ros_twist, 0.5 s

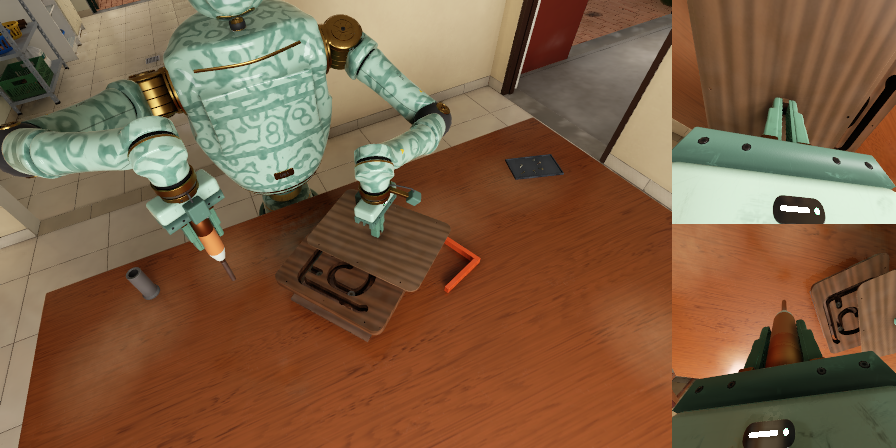R 473 -201 332, 0 0 -100, -42 91 0, 34. L 465 151 154, -1 1 -100, 58 -81 -1, 7. Base. Camera 989 -74 840, -64 15 -75, 36 93 -11

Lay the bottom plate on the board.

right_twist: {linear: {x: 0.000, y: 0.000, z: 0.000}, angular: {x: 0.00, y: 0.00, z: 0.00}}
right_gripper: {position: 0.024}
left_twist: {linear: {x: 0.047, y: -0.177, z: -0.028}, angular: {x: 0.00, y: 0.00, z: 0.00}}
left_gripper: {position: 0.000}
cmd_vel: {linear: {x: 0.000, y: 0.000}, angular: {z: 0.000}}
